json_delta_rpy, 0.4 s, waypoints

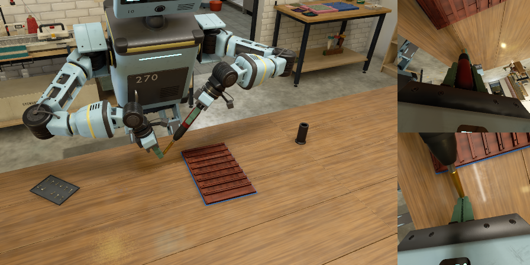R 392 -85 828, 3 39 -92, 100 -8 0, 2. L 402 35 966, -6 -61 -79, 82 -48 31, 30. Base. Camera 1350 -306 1604, -76 30 -57, 36 93 1

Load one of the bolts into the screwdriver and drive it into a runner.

{"right": {"position": {"x": -0.8, "y": -2.7, "z": 2.3}, "rotation": {"roll": 11.1, "pitch": -0.6, "yaw": -0.1}, "grip": 0.00}, "left": {"position": {"x": 0.1, "y": -0.2, "z": 0.6}, "rotation": {"roll": -0.3, "pitch": 0.0, "yaw": 0.0}, "grip": 0.00}, "base": {"forward": 0.0, "left": 0.1, "turn_left": 0.0}}
